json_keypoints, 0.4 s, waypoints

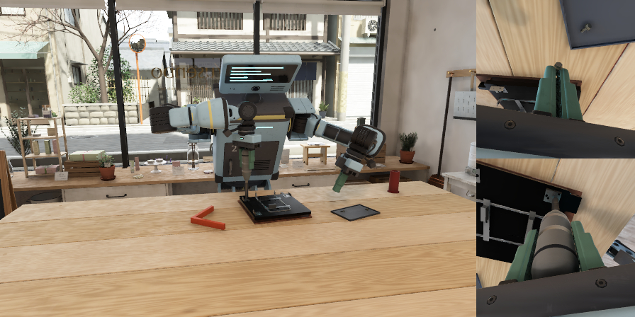R 409 -78 923, 0 0 -100, -82 -57 0, 37. L 525 238 846, -8 -40 -91, 99 -15 -1, 3. Base. Camera 1572 -287 1201, -97 15 -21, 15 99 -1
{"right": {"points": [408.4, -78.3, 1043.1, 432.0, -62.2, 923.2, 385.3, -94.4, 923.1]}, "left": {"points": [534.5, 286.4, 955.3, 536.5, 236.2, 845.7, 514.2, 239.6, 846.0]}, "base": [0.0, 0.0, 0.000]}

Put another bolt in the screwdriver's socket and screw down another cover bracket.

{"right": {"points": [408.9, -79.2, 1040.4, 427.8, -64.9, 920.5, 389.6, -91.7, 920.4]}, "left": {"points": [529.1, 274.6, 953.8, 526.1, 212.1, 851.0, 507.7, 206.7, 856.7]}, "base": [0.0, 0.1, 0.000]}
